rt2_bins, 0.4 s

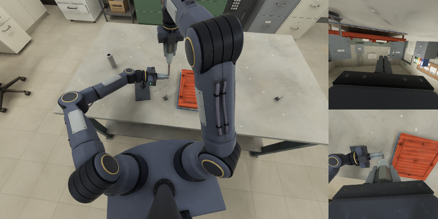R 560 -121 263, 0 0 -100, -2 -100 0, 34. L 560 -111 94, -2 -99 -17, 100 -2 0, 1. Base. Camera 37 -10 689, 45 -7 -89, -16 -99 0

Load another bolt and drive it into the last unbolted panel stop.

0 127 128 128 128 128 128 253 128 127 127 103 128 128 255 128 128 128
